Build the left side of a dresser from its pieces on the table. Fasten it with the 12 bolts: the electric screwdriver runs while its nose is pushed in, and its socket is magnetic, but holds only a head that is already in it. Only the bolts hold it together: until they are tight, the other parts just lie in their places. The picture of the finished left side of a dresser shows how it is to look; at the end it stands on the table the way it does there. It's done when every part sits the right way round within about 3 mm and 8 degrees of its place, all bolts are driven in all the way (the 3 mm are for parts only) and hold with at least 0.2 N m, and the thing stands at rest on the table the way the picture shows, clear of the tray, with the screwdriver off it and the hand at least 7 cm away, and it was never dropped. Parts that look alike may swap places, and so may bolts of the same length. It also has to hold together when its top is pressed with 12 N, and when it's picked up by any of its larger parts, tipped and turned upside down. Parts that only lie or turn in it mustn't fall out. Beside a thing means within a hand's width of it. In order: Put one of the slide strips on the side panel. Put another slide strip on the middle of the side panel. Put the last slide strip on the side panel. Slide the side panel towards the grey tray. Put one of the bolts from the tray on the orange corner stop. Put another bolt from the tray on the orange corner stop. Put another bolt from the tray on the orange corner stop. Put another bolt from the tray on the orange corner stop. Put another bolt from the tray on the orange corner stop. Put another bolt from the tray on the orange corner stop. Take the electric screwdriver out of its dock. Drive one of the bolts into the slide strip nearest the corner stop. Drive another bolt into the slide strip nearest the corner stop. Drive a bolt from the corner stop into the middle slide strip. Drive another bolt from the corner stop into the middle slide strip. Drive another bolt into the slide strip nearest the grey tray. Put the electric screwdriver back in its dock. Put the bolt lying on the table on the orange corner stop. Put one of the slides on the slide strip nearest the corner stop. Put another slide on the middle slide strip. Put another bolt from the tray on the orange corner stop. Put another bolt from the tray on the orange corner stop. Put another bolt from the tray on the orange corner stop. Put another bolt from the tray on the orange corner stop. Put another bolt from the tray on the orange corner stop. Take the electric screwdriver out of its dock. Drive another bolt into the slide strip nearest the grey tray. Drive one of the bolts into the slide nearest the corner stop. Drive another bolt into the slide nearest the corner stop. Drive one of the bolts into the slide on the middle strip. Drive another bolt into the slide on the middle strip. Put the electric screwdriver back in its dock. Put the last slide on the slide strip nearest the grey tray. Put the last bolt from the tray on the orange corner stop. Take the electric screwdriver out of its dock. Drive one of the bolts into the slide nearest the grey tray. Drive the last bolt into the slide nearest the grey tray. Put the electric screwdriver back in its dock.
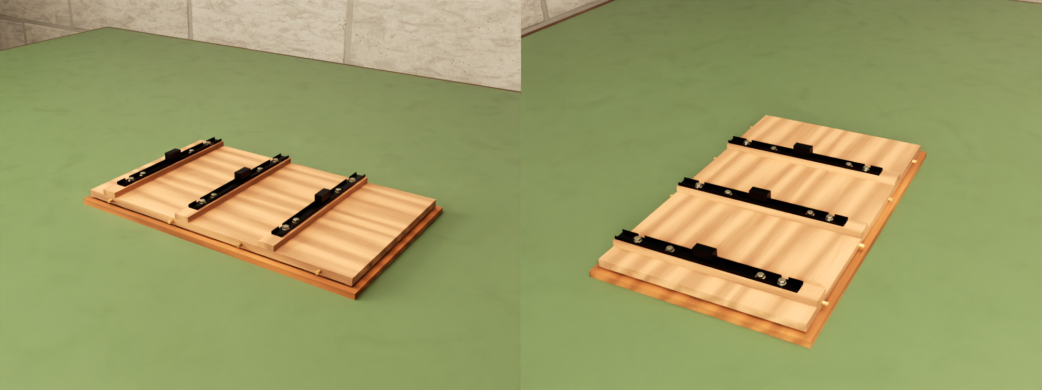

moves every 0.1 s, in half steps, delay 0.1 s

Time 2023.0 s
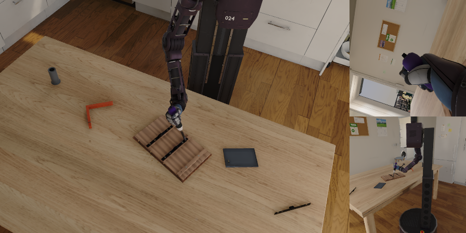C552 R521754444545455423417511446000t531552587i516529563m504527562r493524558l481524554e513728535

R502486502l502509485
R502492500
hold
hold
R502500498500500500500
hold
